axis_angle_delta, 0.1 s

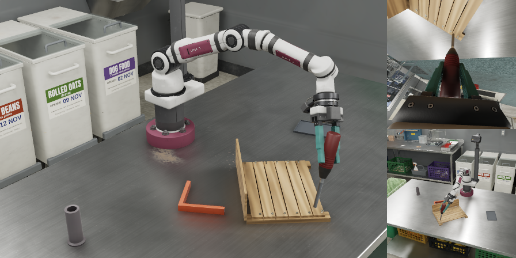R 645 -49 174, 38 -44 -81, 45 86 -25, 37. Camera 1293 -1259 952, -61 65 -45, 74 67 -3

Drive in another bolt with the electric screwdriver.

position: 0.7 -1.3 0.9; rotation: 0.98 -0.13 0.12 8.2; gripper: 0.0
